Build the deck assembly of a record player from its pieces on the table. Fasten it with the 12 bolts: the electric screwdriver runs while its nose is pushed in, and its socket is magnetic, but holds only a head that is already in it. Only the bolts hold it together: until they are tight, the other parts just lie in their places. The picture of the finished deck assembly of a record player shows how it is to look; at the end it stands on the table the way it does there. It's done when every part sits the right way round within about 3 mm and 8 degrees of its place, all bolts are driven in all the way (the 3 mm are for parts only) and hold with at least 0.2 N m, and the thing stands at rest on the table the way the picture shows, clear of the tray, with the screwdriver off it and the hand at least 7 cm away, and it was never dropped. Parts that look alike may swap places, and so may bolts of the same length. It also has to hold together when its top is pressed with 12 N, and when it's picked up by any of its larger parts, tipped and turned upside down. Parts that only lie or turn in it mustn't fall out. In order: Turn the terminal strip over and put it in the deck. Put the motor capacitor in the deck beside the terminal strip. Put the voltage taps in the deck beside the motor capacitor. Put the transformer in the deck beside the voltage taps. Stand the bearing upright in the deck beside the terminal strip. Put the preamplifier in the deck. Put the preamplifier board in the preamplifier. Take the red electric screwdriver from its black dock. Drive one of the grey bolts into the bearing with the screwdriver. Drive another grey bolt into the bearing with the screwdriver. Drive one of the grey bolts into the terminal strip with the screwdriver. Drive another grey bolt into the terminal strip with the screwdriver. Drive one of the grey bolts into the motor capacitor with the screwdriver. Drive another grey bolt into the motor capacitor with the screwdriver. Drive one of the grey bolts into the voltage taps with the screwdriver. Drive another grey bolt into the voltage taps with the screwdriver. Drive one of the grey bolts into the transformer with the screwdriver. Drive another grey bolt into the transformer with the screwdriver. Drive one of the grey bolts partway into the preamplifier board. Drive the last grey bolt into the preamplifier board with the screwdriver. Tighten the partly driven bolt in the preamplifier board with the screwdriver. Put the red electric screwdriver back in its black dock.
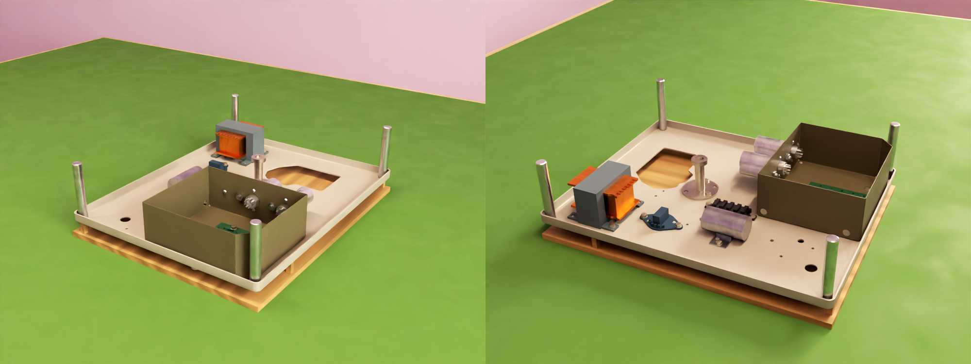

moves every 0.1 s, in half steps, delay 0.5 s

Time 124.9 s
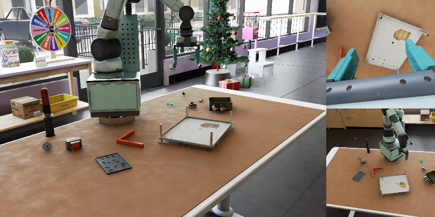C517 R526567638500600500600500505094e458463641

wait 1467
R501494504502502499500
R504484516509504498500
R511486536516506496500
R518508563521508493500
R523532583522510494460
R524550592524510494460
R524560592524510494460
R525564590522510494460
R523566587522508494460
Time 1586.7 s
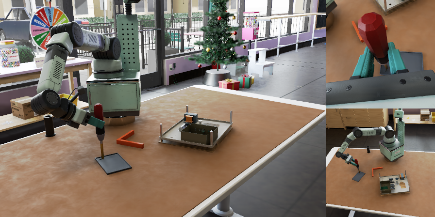C517 R437605539561555557569500427031e406525571

R504486501499500502500
R507480504499500504500
R518480509495500511500
R529486516490500522500
R539494523484500529500
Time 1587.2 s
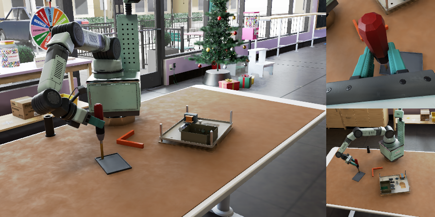C517 R437605539560556558570500428031e406525571

R544498527483500531500
R548502528483500531500
R549508526483500531500
R547512525481502530500
R547514525481502530500
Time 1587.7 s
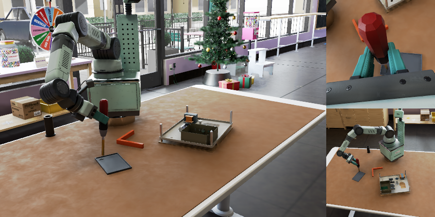C517 R442601541553565555570504428031e410516573

R547516525481502532500
R547520525481502532500
R543524524481502530500
R541528524481502530500
R540530521481502530500
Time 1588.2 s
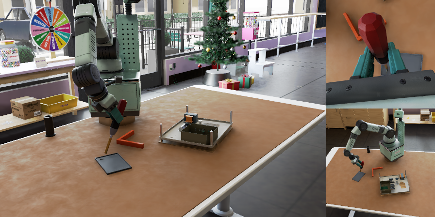C517 R454604548532585542567511426031e426498581

R538532521481502530500
R534536520481502530500
R530538519479502530500
R527542516479502530500
R522544512481502530500
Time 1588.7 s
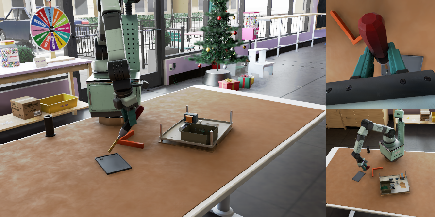C517 R465610554507596526562516423031e445491588

R513538506485502525500
R504528501489500516500
R499516498494500507500
hold
hold
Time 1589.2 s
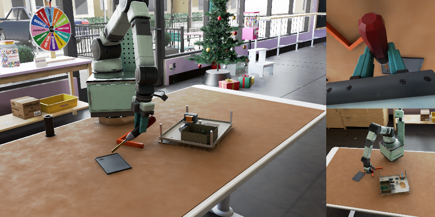C517 R473621559481598509555518419031e470494596

R502498501499500502500
hold
hold
hold
hold
